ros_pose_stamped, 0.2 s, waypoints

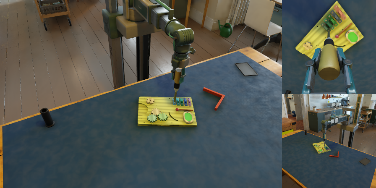R 648 -63 209, 0 0 -100, 94 34 0, 34. Base. Camera 1320 -602 872, -66 33 -67, 45 90 0
pose: {position: {x: 0.6475, y: -0.0631, z: 0.2095}, orientation: {x: -0.574, y: -0.819, z: -0.001, w: 0.001}}
gripper: {position: 0.0342}
base: {forward: 0.0000, left: 0.0000, turn_left: 0.000}

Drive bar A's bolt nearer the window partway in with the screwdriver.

pose: {position: {x: 0.6461, y: -0.0612, z: 0.2025}, orientation: {x: -0.574, y: -0.819, z: -0.005, w: 0.002}}
gripper: {position: 0.0245}
base: {forward: 0.0000, left: 0.0002, turn_left: 0.000}
